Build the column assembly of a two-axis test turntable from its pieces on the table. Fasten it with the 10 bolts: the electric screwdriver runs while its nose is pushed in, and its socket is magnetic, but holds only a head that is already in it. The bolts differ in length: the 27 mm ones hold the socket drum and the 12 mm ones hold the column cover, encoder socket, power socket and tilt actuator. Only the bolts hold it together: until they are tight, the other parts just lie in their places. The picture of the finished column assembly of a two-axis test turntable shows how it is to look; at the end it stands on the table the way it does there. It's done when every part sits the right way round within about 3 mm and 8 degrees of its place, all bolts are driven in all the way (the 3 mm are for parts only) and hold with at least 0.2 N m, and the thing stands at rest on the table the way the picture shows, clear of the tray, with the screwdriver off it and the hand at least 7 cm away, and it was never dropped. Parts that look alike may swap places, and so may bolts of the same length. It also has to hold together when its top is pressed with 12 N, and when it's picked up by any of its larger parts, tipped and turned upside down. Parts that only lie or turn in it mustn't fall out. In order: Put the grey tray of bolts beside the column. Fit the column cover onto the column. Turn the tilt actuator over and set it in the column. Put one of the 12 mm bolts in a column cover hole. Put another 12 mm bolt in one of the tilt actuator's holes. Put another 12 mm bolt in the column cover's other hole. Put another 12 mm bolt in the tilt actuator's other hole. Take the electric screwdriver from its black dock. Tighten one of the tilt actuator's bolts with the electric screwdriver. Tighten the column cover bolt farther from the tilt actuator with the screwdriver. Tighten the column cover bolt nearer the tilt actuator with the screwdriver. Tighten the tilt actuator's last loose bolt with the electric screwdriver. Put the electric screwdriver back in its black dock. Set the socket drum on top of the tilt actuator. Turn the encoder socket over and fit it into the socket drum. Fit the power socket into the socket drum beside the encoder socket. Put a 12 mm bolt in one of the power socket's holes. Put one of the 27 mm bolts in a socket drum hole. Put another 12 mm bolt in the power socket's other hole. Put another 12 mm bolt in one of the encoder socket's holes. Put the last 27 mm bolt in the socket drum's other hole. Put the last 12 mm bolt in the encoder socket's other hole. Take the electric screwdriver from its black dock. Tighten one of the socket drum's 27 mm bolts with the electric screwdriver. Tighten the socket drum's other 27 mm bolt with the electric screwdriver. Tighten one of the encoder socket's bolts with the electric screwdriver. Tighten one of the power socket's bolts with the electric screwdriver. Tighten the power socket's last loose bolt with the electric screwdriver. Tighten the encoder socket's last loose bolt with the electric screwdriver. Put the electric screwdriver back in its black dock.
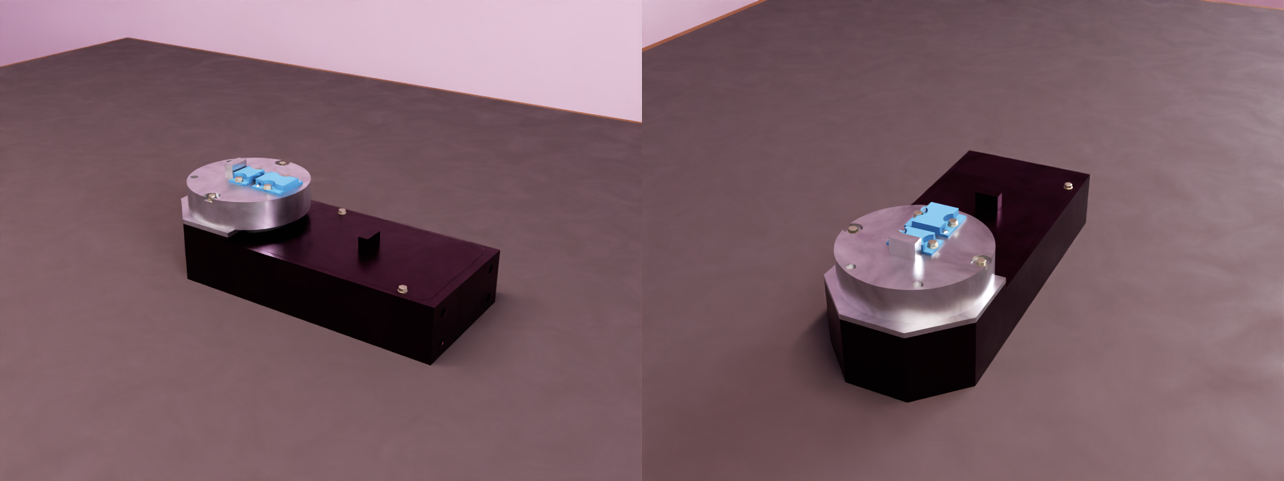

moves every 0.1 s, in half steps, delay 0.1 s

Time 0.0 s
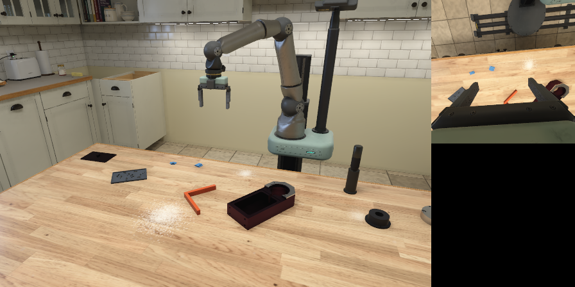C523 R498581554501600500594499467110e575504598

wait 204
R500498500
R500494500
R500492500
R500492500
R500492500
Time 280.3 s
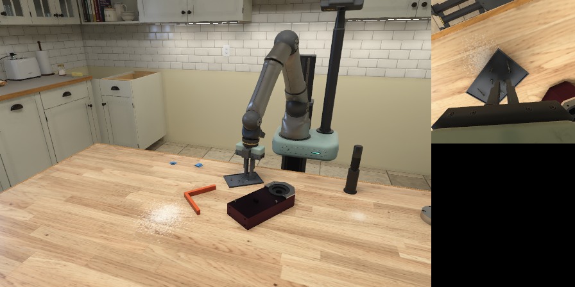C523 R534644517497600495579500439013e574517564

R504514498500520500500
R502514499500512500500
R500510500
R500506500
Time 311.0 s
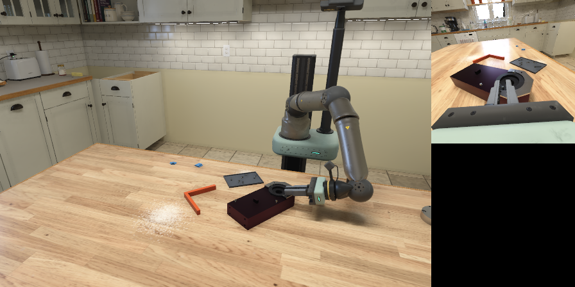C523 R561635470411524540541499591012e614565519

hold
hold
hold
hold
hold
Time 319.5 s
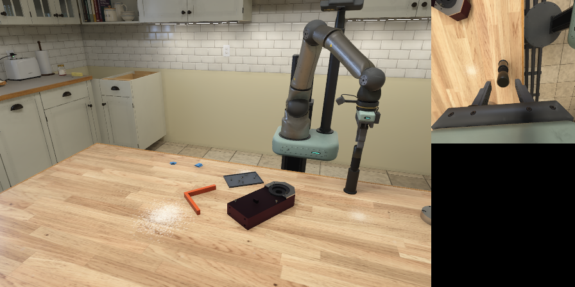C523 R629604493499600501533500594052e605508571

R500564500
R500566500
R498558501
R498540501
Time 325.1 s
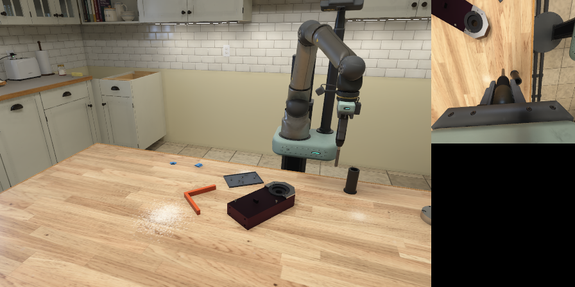C523 R602590483500600501533499594030e598509570

R407512467
R407516467
R409522470
R411528471
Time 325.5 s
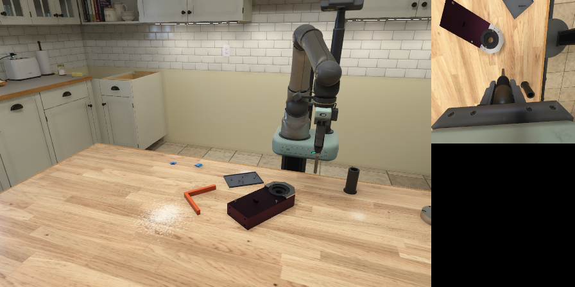C523 R579595475500600501533500594030e590513563

R417532473
R428536474
R443536480
R460530487
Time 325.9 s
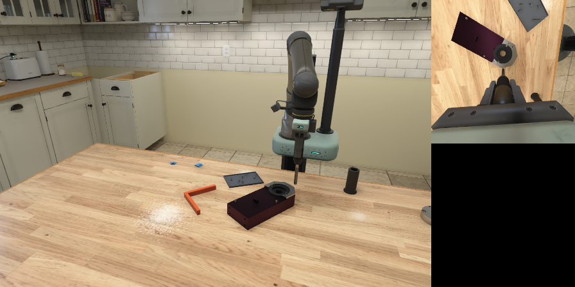C523 R565602470500600501533500594030e583519556

R476520492
R491512496
R499504498
hold
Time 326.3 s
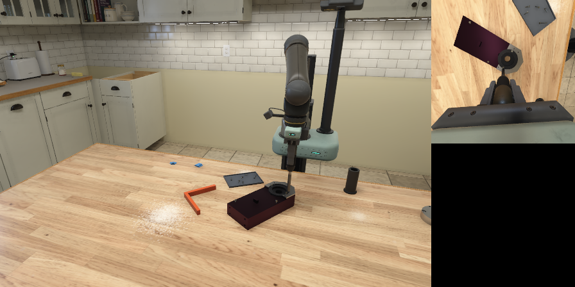C523 R562606469499600500533500594030e581521554

hold
hold
hold
R500500500
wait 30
R498498501
R495502503
R491506505
R493506504
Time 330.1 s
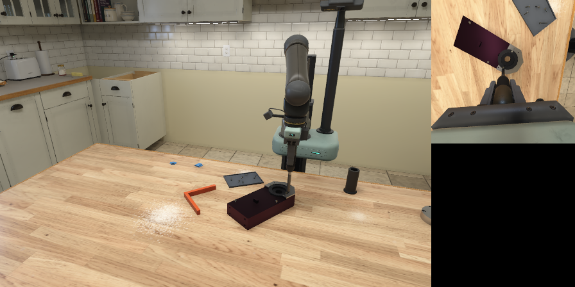C523 R561607470499600500533500594030e581521554

R496502502
R500502500
R500502500
R501500502
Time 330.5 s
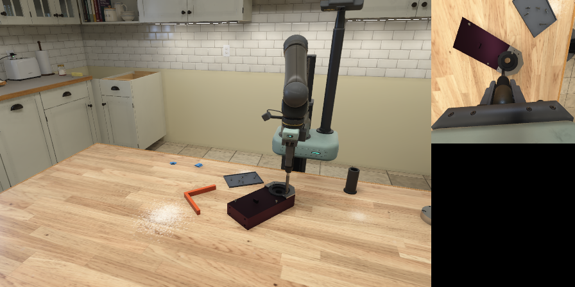C523 R561608470499600500533500594030e581521554

R503498501
R503498501
hold
hold
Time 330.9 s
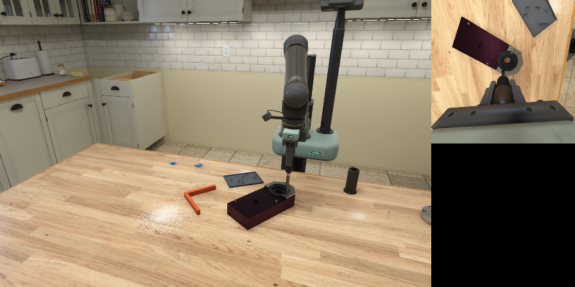C523 R561608470499600500533500594030e581521554

R497500499
hold
hold
hold
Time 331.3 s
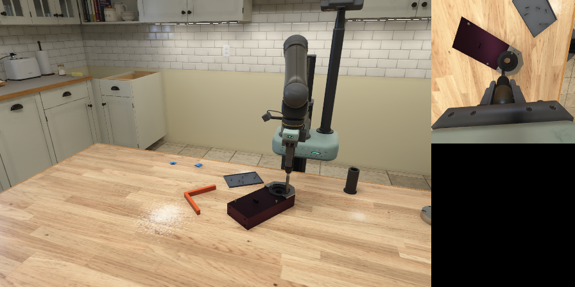C523 R561608470499600500533500594030e581521554

hold
hold
hold
hold
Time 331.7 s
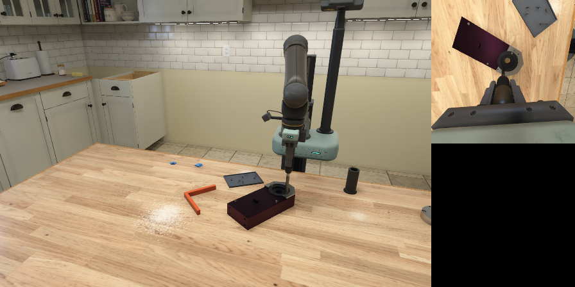C523 R561608470499600500533500594030e581521554

hold
hold
hold
hold
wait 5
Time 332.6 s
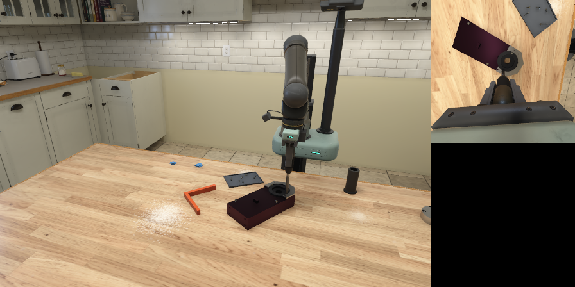C523 R561608470499600500533500594030e581521554

hold
hold
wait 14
R500500500
R500502500
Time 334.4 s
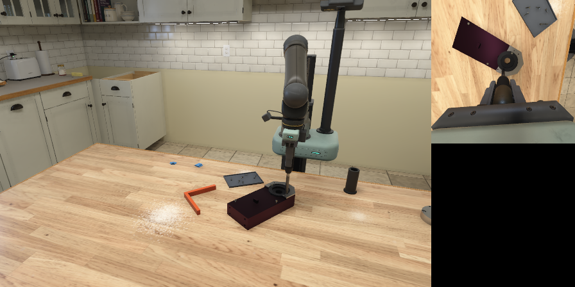C523 R561608470499600500533500594030e581521554

R500504500
R500504500
R500506500
R500510500
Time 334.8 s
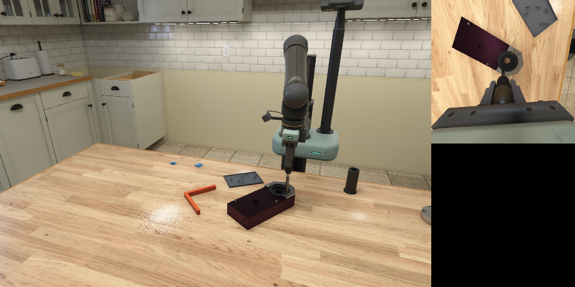C523 R561608470499600500533500594030e581521554

R500510500
R500510500
hold
hold
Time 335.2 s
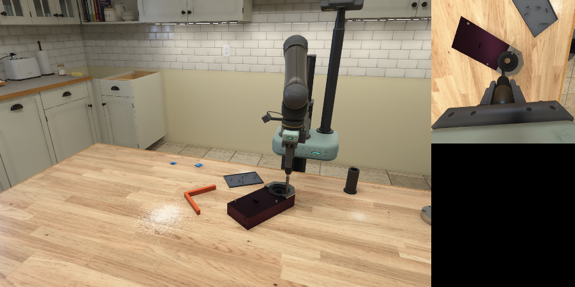C523 R561609470499600500533500594030e580521554

hold
R500508500
hold
hold
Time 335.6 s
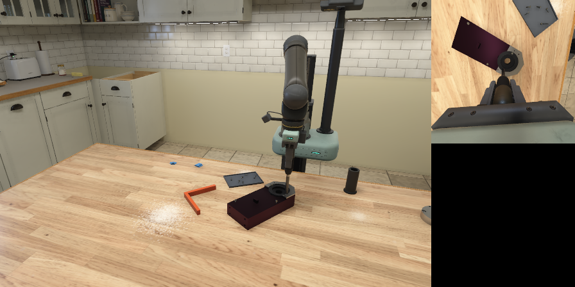C523 R561609470499600500533500594030e580521554

R500508500
hold
hold
R500508500
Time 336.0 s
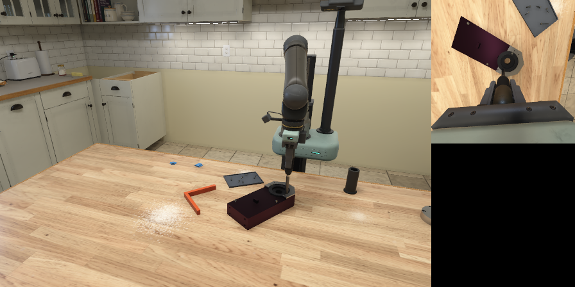C523 R561609470499600500533500594030e580521554

hold
R500510500
hold
hold
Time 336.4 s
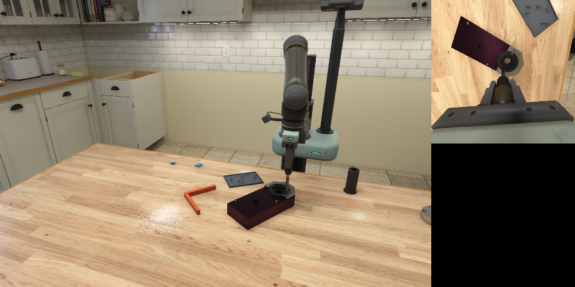C523 R561609470499600500533500594030e580522553

hold
hold
hold
hold
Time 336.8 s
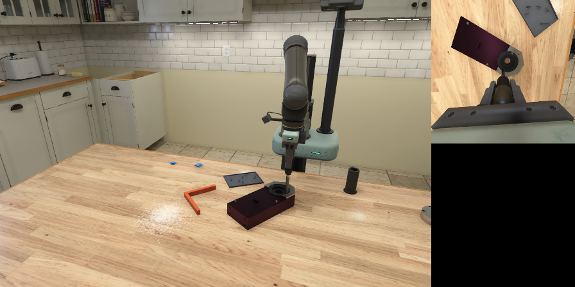C523 R561609470499600500533500594030e580522553

hold
hold
R500508500
hold
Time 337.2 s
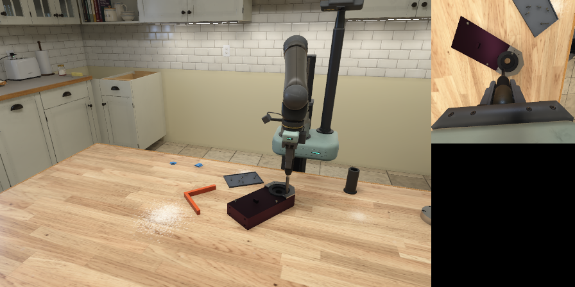C523 R561609470499600500533500594030e580522553

R500510500
hold
hold
hold
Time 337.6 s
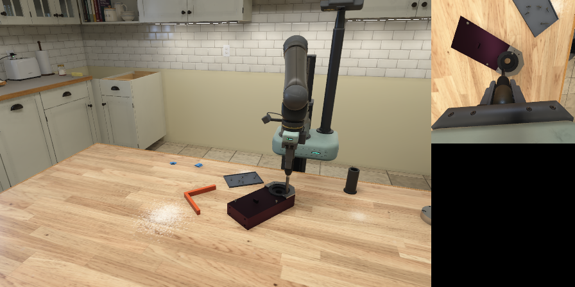C523 R561610470499600500533500594030e580522553

hold
hold
hold
hold
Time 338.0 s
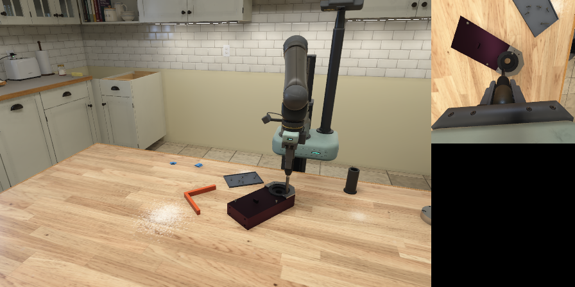C523 R561610470499600500533500594030e580522553

R500510500
hold
hold
hold
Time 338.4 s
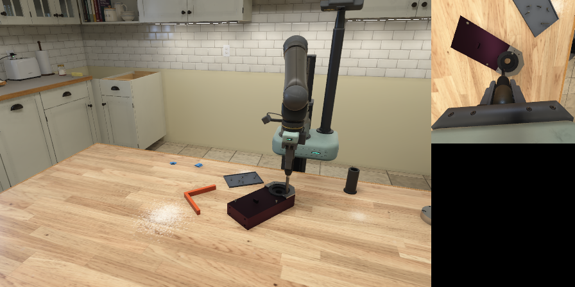C523 R561610470499600500533500594030e580522553

hold
hold
hold
hold
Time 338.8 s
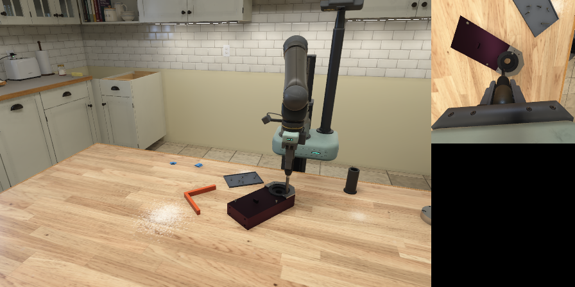C523 R561610470499600500533500594030e580522553

hold
hold
hold
R500510500
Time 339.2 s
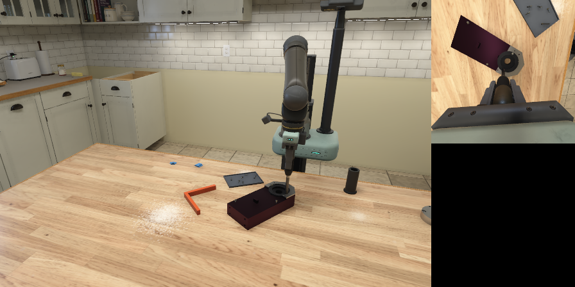C523 R561610470499600500533500595030e580522553

hold
hold
hold
hold
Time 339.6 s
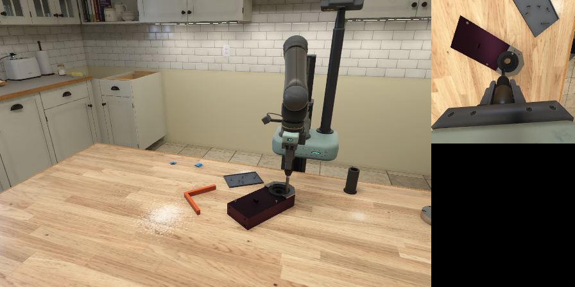C523 R561610470499600500533500594030e580522553

hold
hold
hold
hold
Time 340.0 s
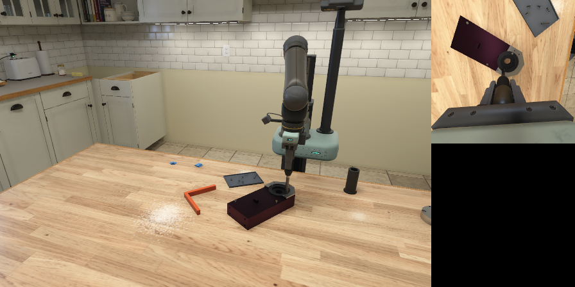C523 R561610470499600500533500594030e580522553

hold
hold
hold
hold
hold
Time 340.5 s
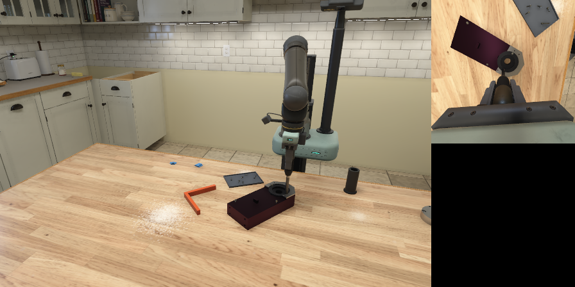C523 R561610470499600500533500594030e580522553

hold
hold
hold
hold
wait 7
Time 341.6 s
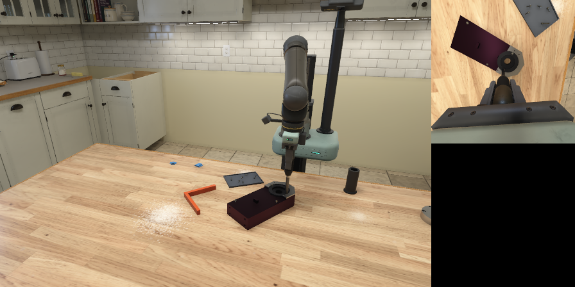C523 R561610470499600500533500594030e580522553

hold
hold
hold
hold
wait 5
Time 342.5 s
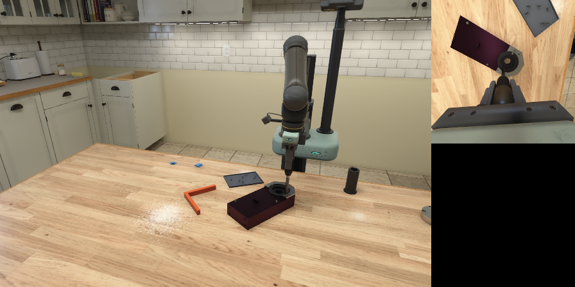C523 R561610470499600500533500594030e580522553

hold
R500508500
R500506500
R498502501
R499496503
R498490501
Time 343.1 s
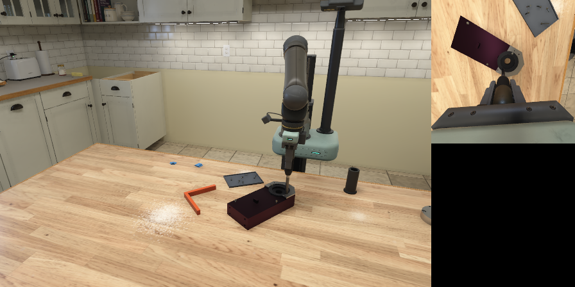C523 R561609470500600500533500594030e580521554

R497484499
R491476491
R482478478
R474486466
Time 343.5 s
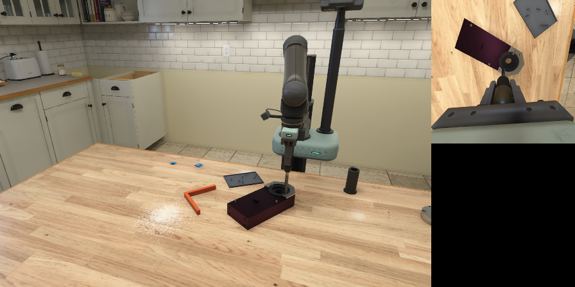C523 R559606468499600500533500594030e580523552

R467492458
R468502460501500502500
R476508470
R486508480500500500500
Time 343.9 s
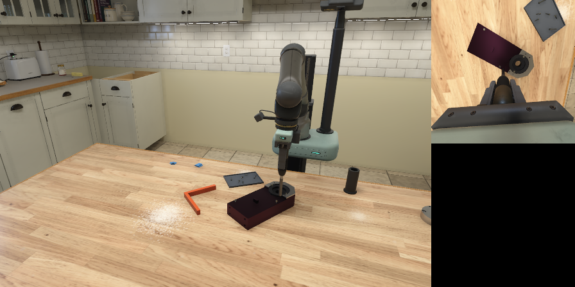C523 R552606459499600501533499594030e576530545

R494506492
R499504498
hold
hold
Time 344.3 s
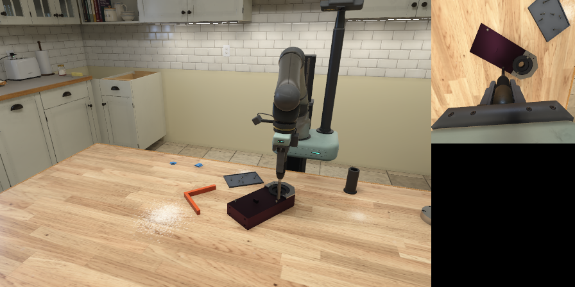C523 R551607458499600501533499594030e576532544

hold
hold
hold
hold
hold
R500500500
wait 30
R498496501
R496494502
R489490501
R474482502
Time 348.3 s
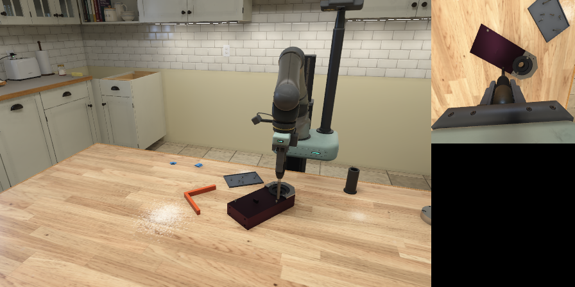C523 R549605459499600501533499594030e575532544

R456478502
R437478503
R423482503
R412492504
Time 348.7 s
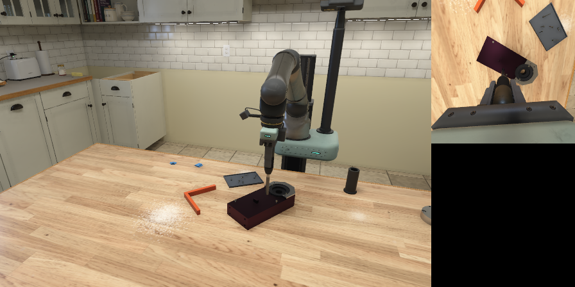C523 R537601459499600501533499594030e570535543

R412504504
R422516506
R439518504
R456518502
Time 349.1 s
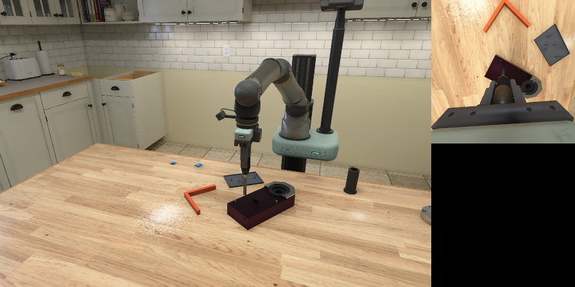C523 R520604460499600501533499594030e561544541

R474516502
R489510501
hold
R502500499
